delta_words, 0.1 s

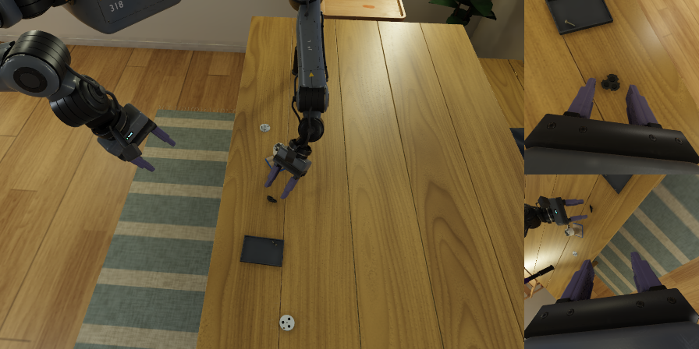R -226 591 479, 36 91 21, -62 40 -67, 60. L 43 874 570, -44 76 -47, -77 -5 64, 50. Base. Camera 918, 0 81 58, 100 0 0

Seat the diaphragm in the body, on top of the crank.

R right 0 L down 2 tipnear 3 cw 3 tipright 1
